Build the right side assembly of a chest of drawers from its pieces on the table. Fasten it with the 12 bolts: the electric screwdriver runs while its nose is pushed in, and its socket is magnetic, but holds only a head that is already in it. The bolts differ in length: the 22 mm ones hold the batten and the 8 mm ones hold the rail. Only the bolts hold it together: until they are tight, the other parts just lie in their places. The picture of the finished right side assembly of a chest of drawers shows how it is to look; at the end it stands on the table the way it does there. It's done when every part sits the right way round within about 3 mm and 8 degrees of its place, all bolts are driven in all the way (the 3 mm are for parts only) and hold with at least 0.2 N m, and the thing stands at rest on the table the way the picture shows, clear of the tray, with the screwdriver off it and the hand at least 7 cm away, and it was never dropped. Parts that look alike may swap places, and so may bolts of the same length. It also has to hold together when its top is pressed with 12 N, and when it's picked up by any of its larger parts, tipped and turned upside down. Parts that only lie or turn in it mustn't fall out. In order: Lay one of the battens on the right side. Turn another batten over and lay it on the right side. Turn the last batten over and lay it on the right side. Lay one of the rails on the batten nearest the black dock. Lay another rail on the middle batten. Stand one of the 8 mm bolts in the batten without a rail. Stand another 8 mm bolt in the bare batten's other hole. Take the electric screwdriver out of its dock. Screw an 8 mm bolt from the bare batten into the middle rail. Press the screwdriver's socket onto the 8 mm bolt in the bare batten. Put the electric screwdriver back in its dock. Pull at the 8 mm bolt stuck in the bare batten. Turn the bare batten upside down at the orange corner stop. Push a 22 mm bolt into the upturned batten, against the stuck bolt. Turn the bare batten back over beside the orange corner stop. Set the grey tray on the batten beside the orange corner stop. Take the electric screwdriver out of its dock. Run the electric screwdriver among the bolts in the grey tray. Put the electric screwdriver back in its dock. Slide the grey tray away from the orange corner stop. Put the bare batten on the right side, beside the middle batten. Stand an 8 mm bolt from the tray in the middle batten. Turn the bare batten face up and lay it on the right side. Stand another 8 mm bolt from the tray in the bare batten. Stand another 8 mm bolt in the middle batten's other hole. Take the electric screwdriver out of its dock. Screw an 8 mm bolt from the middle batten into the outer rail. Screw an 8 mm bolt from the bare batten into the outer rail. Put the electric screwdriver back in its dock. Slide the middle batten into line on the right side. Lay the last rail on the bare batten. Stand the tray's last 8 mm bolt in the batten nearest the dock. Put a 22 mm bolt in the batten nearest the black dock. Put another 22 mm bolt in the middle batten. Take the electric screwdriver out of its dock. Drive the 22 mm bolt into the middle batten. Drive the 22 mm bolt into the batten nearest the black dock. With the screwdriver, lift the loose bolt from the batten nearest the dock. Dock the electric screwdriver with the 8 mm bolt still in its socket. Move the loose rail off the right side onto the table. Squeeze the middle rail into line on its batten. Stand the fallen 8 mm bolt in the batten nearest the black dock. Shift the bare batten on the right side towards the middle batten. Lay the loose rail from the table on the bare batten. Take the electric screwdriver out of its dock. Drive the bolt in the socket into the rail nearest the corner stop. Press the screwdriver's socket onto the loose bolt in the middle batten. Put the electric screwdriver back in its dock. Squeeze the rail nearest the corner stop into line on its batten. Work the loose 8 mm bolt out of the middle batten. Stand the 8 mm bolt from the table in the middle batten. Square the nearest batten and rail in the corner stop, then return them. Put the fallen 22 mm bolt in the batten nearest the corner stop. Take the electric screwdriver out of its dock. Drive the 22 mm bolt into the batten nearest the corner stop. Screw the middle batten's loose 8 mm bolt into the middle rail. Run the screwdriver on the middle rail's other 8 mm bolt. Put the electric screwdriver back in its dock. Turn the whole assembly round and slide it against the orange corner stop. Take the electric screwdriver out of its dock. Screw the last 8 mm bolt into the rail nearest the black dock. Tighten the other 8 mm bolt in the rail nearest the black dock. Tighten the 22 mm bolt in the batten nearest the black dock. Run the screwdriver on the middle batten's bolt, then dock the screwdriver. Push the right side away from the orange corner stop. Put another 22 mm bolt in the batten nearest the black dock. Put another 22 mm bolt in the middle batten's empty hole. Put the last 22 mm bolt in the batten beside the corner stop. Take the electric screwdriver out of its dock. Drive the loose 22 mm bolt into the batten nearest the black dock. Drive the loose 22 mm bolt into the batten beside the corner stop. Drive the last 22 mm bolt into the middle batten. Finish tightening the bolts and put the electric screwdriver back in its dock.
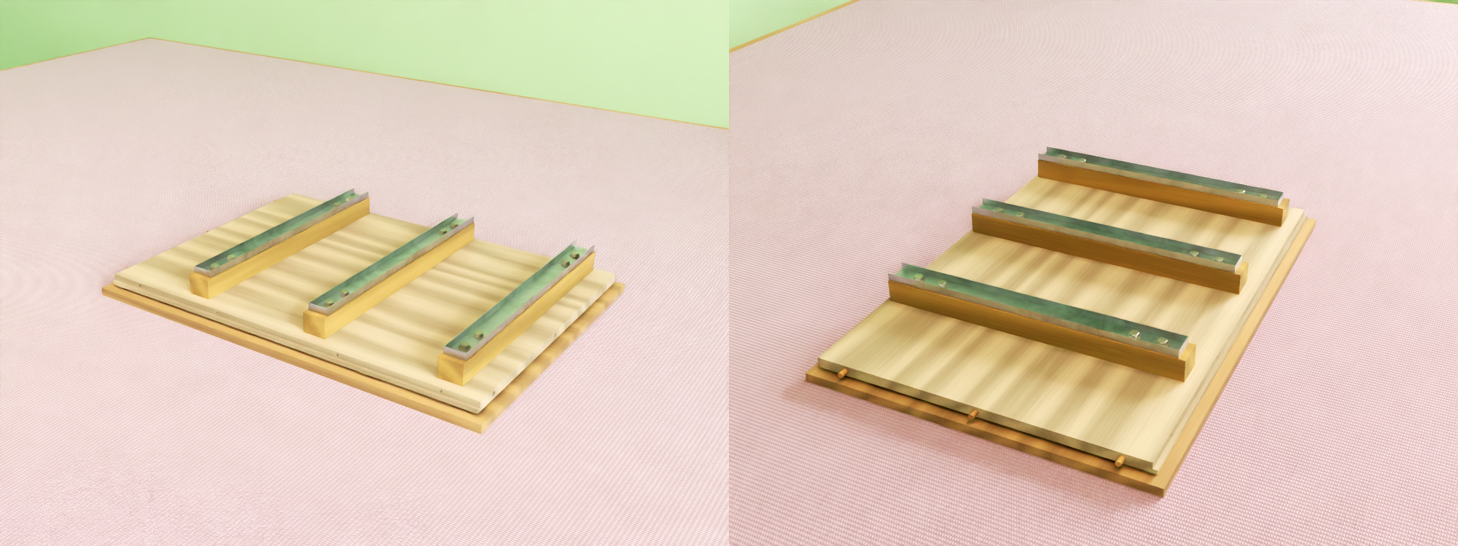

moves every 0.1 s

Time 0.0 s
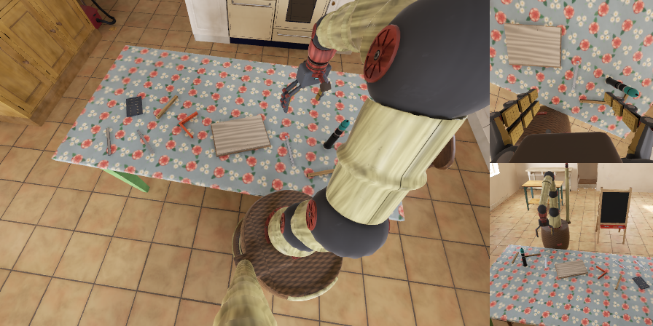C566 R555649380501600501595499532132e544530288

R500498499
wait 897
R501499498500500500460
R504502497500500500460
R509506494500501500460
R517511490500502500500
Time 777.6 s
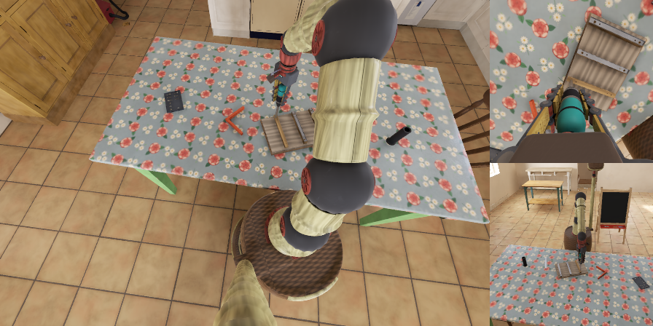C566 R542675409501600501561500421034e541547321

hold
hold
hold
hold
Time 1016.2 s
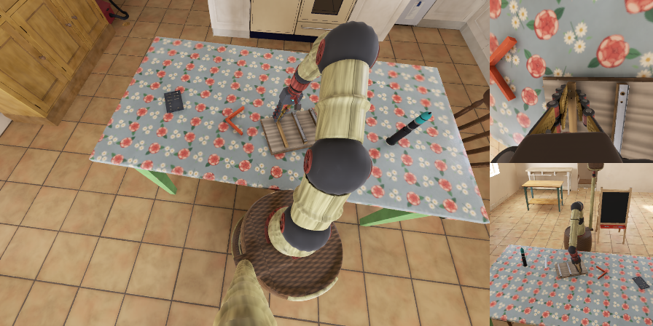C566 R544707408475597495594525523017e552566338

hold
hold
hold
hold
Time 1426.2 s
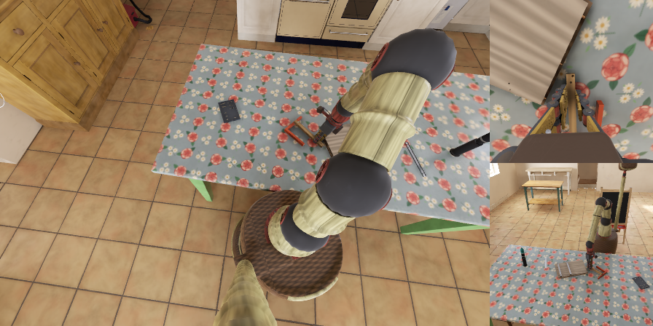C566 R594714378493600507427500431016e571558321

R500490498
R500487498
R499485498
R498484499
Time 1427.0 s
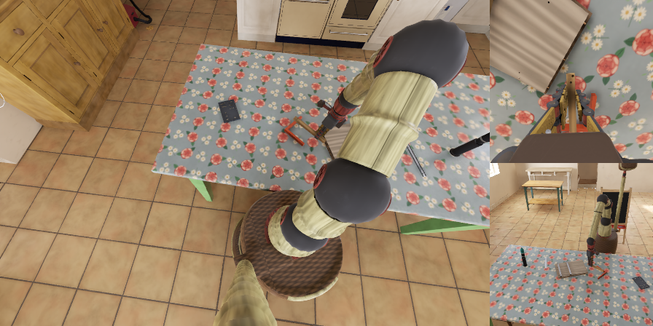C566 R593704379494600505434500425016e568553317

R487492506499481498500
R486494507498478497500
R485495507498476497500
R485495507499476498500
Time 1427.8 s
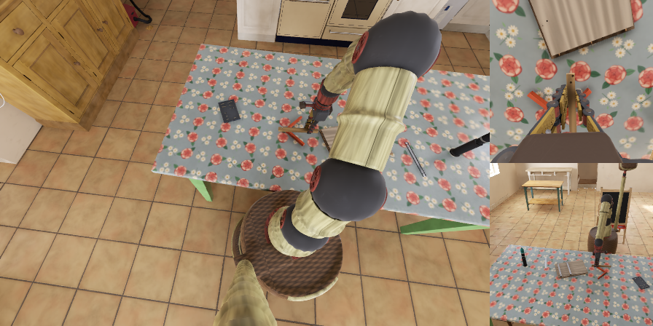C566 R581701385501600500498500400016e559552320

R484496506501476497500
R484496506501476497500
R484496506501476497500
R485495506501476497500
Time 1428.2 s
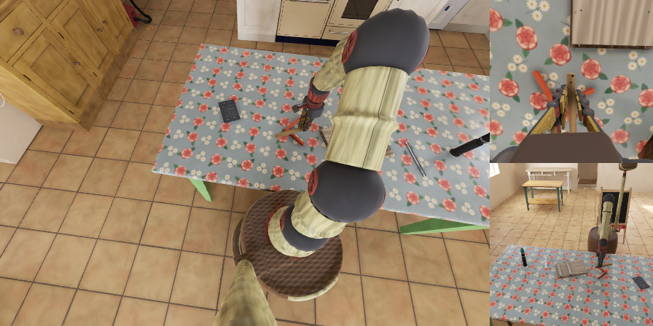C566 R575700388506600502530500404016e555551320

R485495505502476497500
R486496504504477498500
R488497503505480500500
R490498502508484503500
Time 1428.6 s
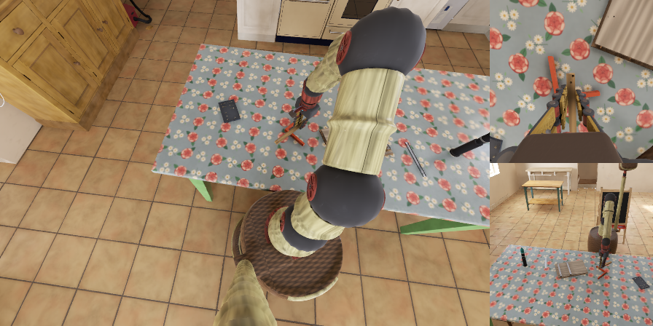C566 R569699391507599511562504422016e552550318

R493500500510488507500
R497501498512492509500e509502485
R501502497513496511500e509511477
R502503496514498512500e508520470
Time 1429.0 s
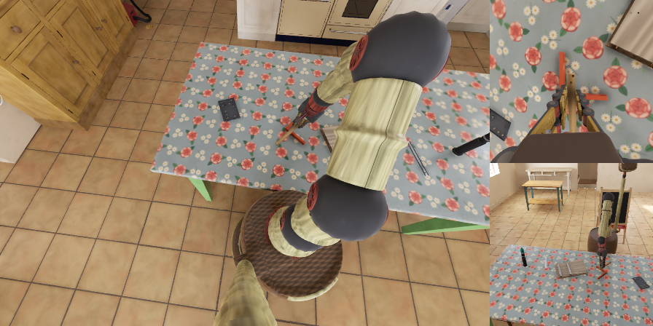C566 R568696390492596527568525431016e554546311

R502502497515498513500
R502502498515498513500e506528471
R502503499516498512500
R500506497516498513500
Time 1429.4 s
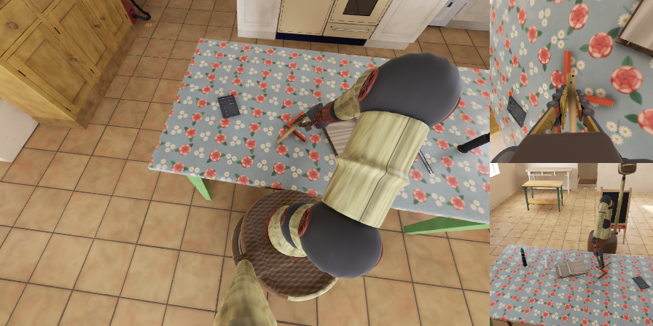C566 R568693390474585546563551441016e557552299

R501502498516498513500
R502504497515498512500e515524498
R502505498515498512500
R501506498514497512500e523522511
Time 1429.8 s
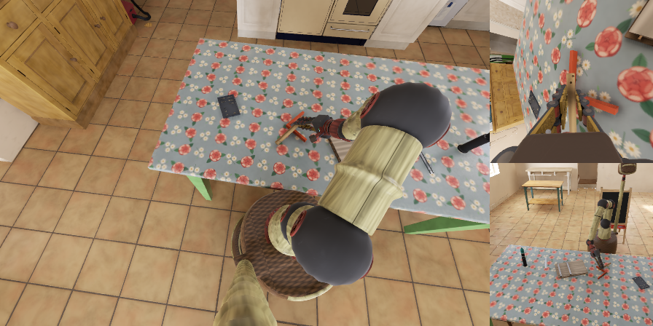C566 R569696389458567561554572457016e563562296

R501504498514497512500e527521516
R502505497514498512500e529523518
R502506498514498512500e530526518
R501504498513498511500e530527518
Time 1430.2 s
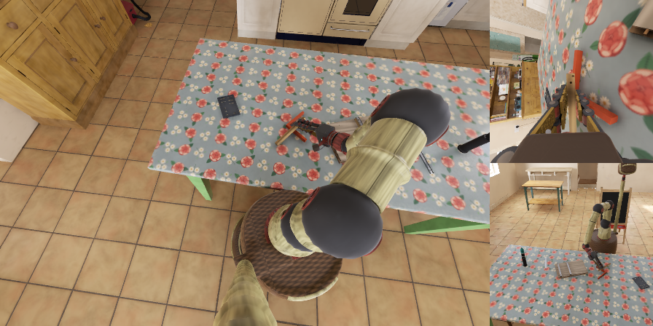C566 R569698389446546570541587474016e574572303

R500503498512498509500
R499503498509498507500
R499502498506499505500e515516511
R499500498504499503500
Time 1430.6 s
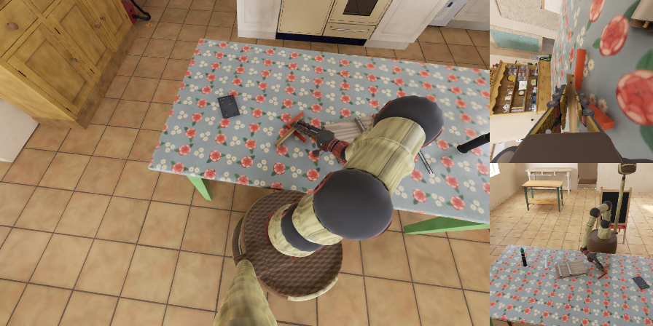C566 R569701388440532574533593486016e582582308

hold
hold
R499498499
hold
hold
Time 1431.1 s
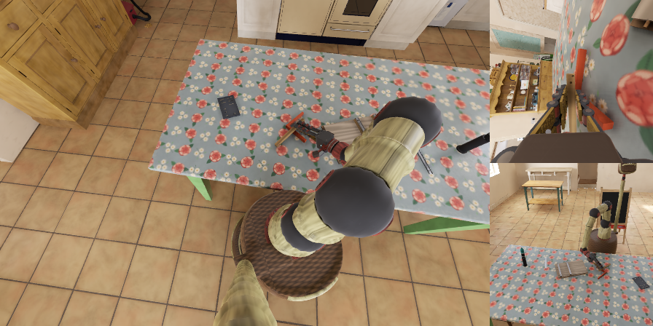C566 R569701388440531574533594487016e584583309

hold
hold
hold
hold
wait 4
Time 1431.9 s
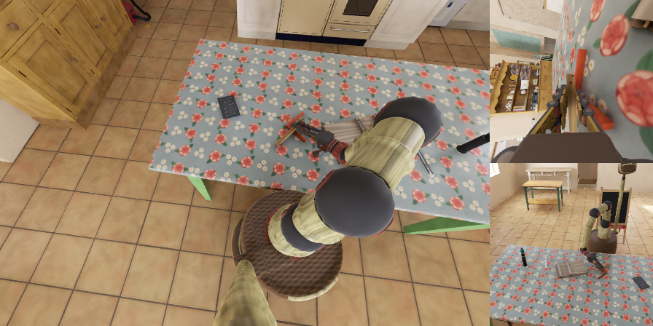C566 R569701388440531573533594487016e584583309

hold
hold
hold
hold
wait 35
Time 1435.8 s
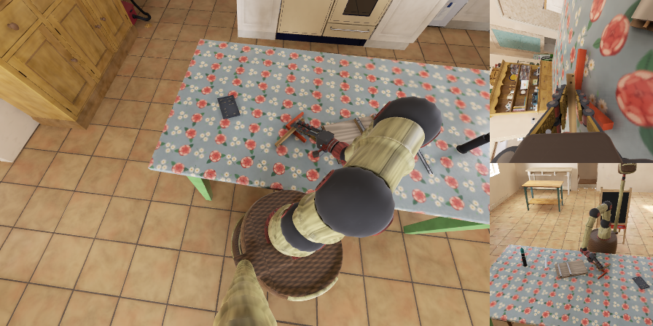C566 R569701388440531573533594487016e584583309

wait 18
R500499499
hold
R500500499
R499500499
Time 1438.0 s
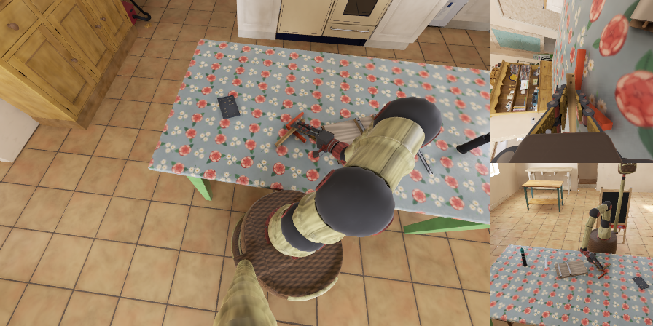C566 R569702388440531573533594487016e584583309

R499501499
hold
hold
hold
hold
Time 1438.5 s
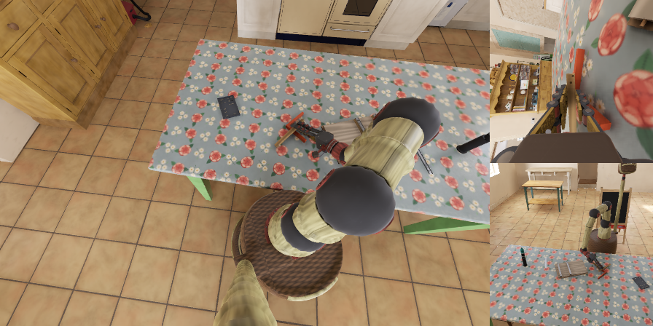C566 R569702388440531573533594487016e584584309

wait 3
R500499499
hold
R499499499
R499499499
R499499499
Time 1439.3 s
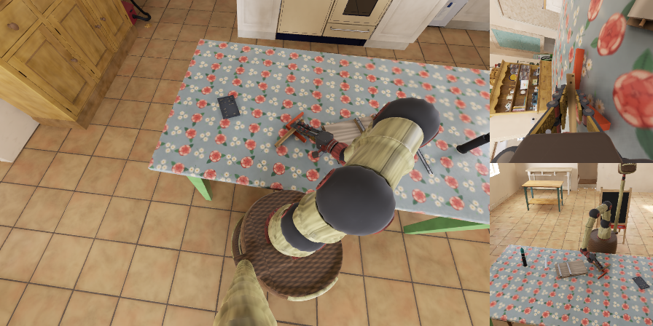C566 R569703389440531573533594487016e584584309

R499500499
hold
R499498499
hold
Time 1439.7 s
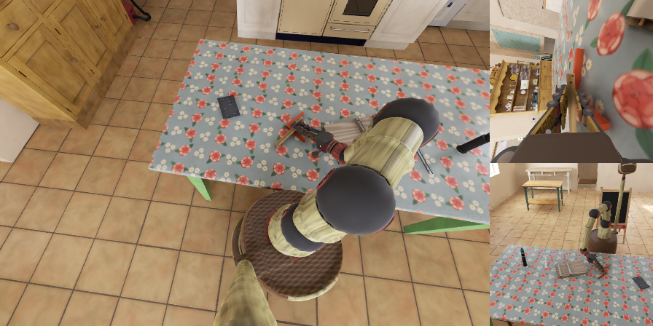C566 R569703389440531573532594487016e584584309

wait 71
R500499499500500500500
hold
R501499499500500500500
hold
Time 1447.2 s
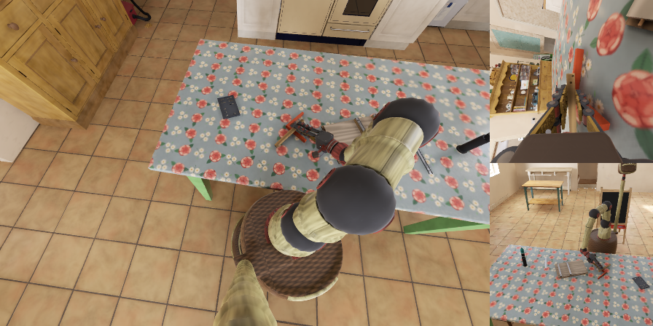C566 R569703389440531573532594487016e584584310

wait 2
R499500499499500500500
hold
R499499499500500500500
hold
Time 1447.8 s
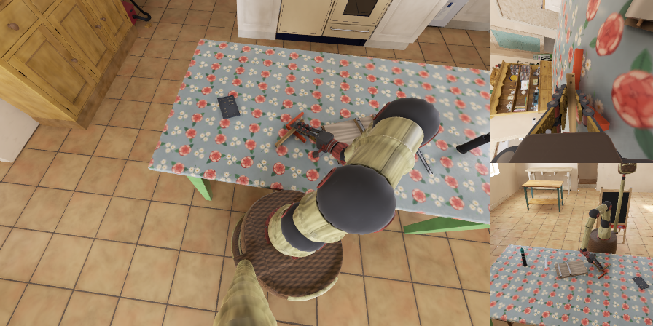C566 R569703389439531573531594486016e585584310

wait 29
R500499499500500499507
hold
R500499499500500500515
hold
R500499499500500500505
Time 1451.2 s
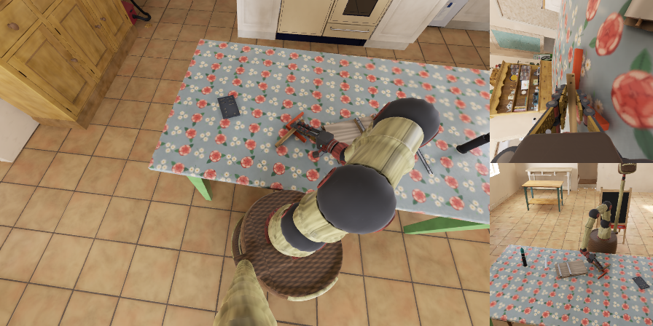C566 R570703389439531573531594486018e585584310

hold
R499498499
hold
hold
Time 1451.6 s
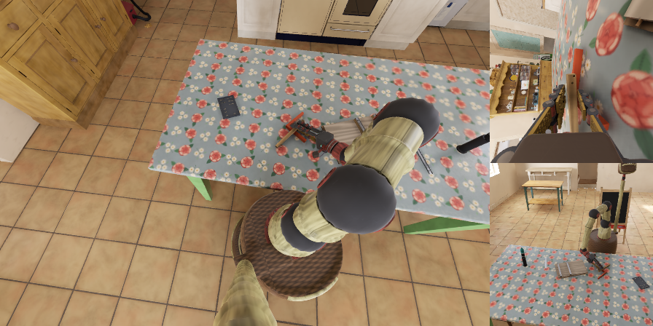C566 R569703389439531573531594486022e585584310

hold
hold
hold
R499498499500500500506
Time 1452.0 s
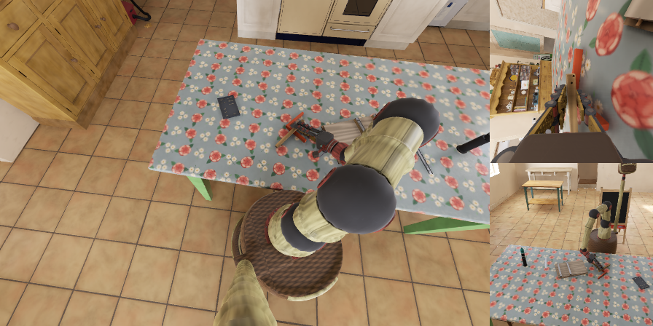C566 R569703389439531573531594486021e585584310

hold
hold
hold
hold
